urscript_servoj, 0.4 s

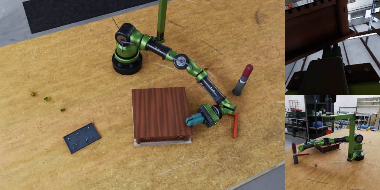R joints -42 95 -51 28 -90 142 -125, 515 89 105, 0 -99 14, 100 0 2, 6. Camera 943 -341 1097, -53 24 -81, 41 91 1
servoj([-0.7305, 1.6493, -0.8958, 0.4916, -1.5649, 2.4861, -2.1756])
rq_move(239)

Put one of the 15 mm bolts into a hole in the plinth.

servoj([-0.7320, 1.6463, -0.8952, 0.4959, -1.5640, 2.4828, -2.1732])
rq_move(198)
